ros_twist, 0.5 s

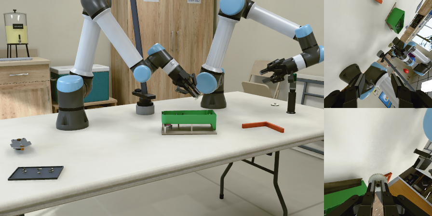R 281 121 146, 45 53 -72, -3 82 57, 12. L 414 456 215, -57 -72 -40, 27 -62 74, 58. Camera 1699 -909 452, -84 50 -21, 51 86 0

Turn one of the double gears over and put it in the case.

right_twist: {linear: {x: 0.103, y: 0.165, z: 0.079}, angular: {x: 0.71, y: -0.37, z: -0.09}}
right_gripper: {position: 0.000}
left_twist: {linear: {x: -0.001, y: -0.219, z: -0.066}, angular: {x: -1.07, y: 0.39, z: -0.10}}
left_gripper: {position: 0.058}
